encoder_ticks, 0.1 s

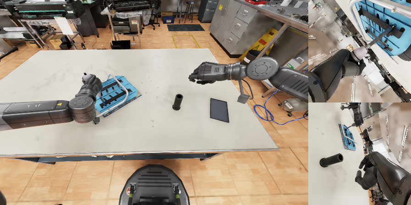R joints 98 68 -87 110 114 -34 -61, 529 -191 934, 52 20 -83, 9 95 29, 0, tips 18 36 106, 18 58 108, 6 43 74, -10 40 66, -21 39 59. L joints 102 63 -113 132 -3 -87 13, 522 342 927, 55 83 -12, -82 56 15, 0, tips 36 -63 103, 20 -36 70, 6 -34 70, -9 -31 65, -21 -29 64. Torso joints 194. Base. Camera 147 1 1269, 60 1 -80, 1 -100 0
3158,2824,1053,3303,3346,1657,1355,0,18,36,106,18,58,108,6,43,74,-10,40,66,-21,39,59,3207,2764,759,3553,2016,1055,2195,0,36,-63,103,20,-36,70,6,-34,70,-9,-31,65,-21,-29,64,194,0,0,2048

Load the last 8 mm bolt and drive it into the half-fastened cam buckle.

3158,2824,1053,3303,3346,1657,1355,0,18,36,106,18,58,107,6,43,74,-10,41,66,-21,39,59,3210,2769,762,3557,2020,1057,2194,0,34,-65,102,21,-46,55,5,-46,59,-10,-44,53,-22,-41,48,194,0,0,2048
